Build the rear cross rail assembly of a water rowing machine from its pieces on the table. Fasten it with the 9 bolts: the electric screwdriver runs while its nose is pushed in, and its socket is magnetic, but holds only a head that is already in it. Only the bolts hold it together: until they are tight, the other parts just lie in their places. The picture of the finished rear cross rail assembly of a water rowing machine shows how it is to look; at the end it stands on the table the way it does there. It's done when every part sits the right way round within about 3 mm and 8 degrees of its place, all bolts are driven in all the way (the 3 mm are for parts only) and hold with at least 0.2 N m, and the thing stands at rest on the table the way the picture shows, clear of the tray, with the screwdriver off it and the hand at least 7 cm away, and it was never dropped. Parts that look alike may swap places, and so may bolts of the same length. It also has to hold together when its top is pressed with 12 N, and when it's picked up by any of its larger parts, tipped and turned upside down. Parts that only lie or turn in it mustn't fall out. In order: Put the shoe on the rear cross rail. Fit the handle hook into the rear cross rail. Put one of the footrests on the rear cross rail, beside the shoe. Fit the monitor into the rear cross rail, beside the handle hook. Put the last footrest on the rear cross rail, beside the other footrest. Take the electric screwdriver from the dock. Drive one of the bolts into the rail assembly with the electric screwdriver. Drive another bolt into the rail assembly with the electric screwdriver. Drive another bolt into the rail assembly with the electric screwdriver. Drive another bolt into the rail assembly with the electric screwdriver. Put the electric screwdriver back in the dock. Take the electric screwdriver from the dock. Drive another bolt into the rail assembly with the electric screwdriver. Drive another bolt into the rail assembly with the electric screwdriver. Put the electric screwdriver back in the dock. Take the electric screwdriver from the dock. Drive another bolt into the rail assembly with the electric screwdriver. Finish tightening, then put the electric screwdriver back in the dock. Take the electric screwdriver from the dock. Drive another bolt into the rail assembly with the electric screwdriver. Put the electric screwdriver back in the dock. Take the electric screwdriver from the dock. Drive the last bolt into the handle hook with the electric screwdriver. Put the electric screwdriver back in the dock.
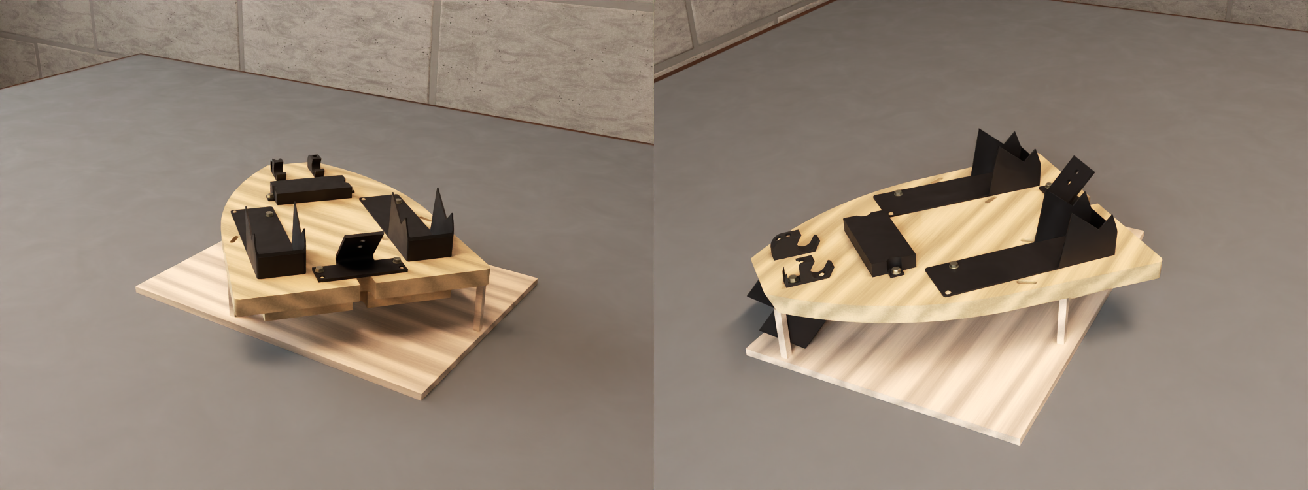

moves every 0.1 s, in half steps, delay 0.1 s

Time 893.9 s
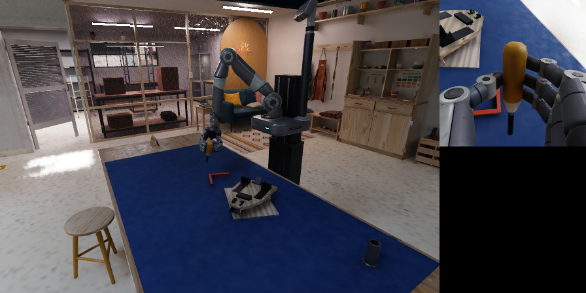C521 R479629595486550415403477503029t500474674i530526677m500526677r470526677e511499645

R482510595506508501500
R484508596507508502500
R485506595508508501500
R485508595508510501500
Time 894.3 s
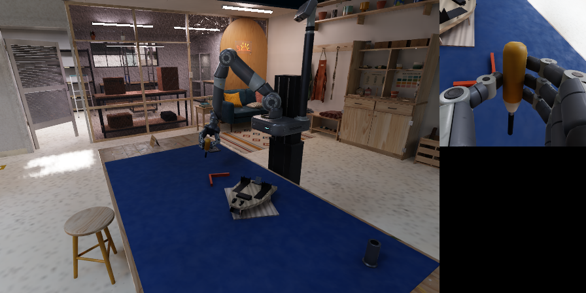C521 R475631614481553417403476507028t500474674i530526677m500526677r470526677e511500653

R485510595507510502500
R487508597507510502500
R490510594508510501500
R492512594508510501500
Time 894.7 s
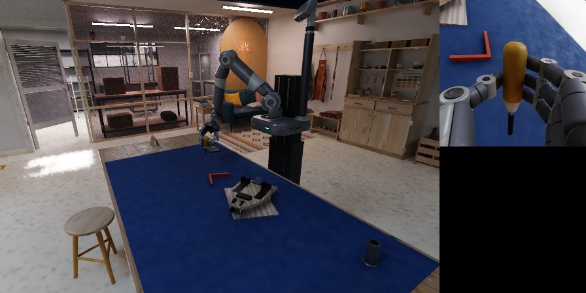C521 R472634639473558423404475514028t500474674i530526677m500526677r470526677e511502663

R495514595508510501500
R498516595511512501500
R500516594511512501500e500514526
R501516592511512501500
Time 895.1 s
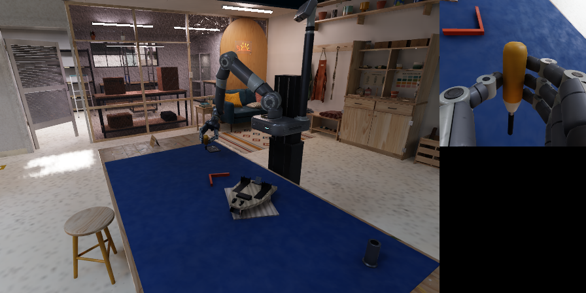C521 R471638660467563430406473520028t500474674i530526677m500526677r470526677e512505671

R503518591510514500500
R502518594511514501500t500523491
R505520591513514500500
R506524589513516500500
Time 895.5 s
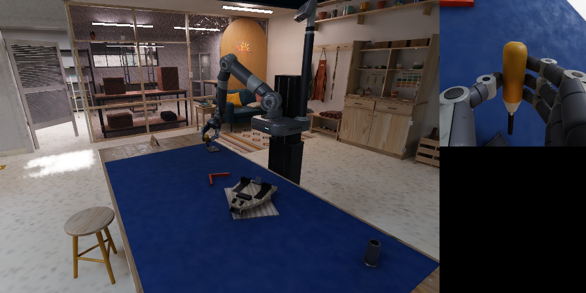C521 R471642681460568438408471527028t500474674i530526677m500526677r470526677e512509678

R504528587514518499500
R505530581514518499500
R504528564513516500500
R504526546510512500500e488520507
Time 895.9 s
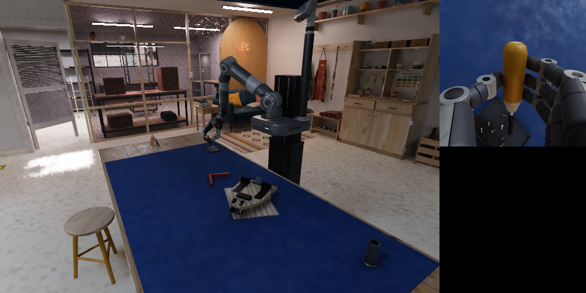C521 R472648698455573449411469535028t500474674i530526677m500526677r470526677e511513682

R502522527507506499500
R499518508
R501510502502502499500
R503504500
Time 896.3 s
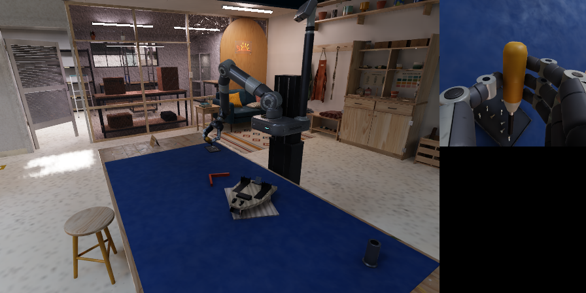C521 R472654705452575455413468538028t500474674i530526677m500526677r470526677e509517684

hold
hold
hold
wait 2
R500498500
